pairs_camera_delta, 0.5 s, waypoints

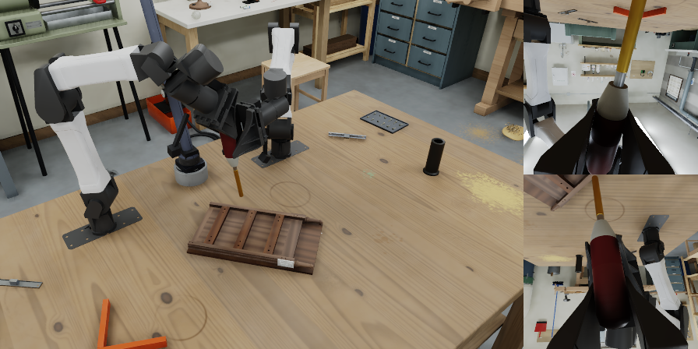R -80 -96 1043, 60 26 75, -70 -28 66, 35. L -74 -53 1068, -69 50 -52, 70 28 -66, 35. Camera 782, -2 -82 -58

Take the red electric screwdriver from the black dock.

R: position x=+0 y=+2 z=+2 rotation rx=+0.0 ry=+0.1 rz=-0.3 grip=-5 | L: position x=+8 y=-1 z=+7 rotation rx=+0.0 ry=-0.4 rz=-0.3 grip=+21
